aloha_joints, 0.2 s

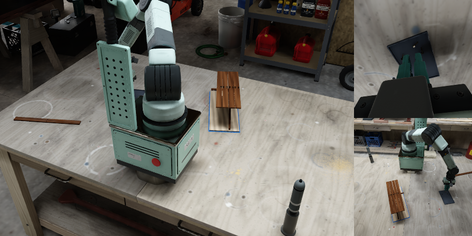R joints -29 60 31 101 -61 35 -85, 327 350 61, 10 -1 -100, -8 100 -1, 10. Camera -927 -554 1003, 72 37 -58, 45 -89 -1
[-0.506, 1.041, 0.536, 1.761, -1.062, 0.616, -1.490, 0.11]

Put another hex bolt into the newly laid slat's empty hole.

[-0.494, 1.122, 0.594, 1.694, -1.036, 0.653, -1.634, 0.11]
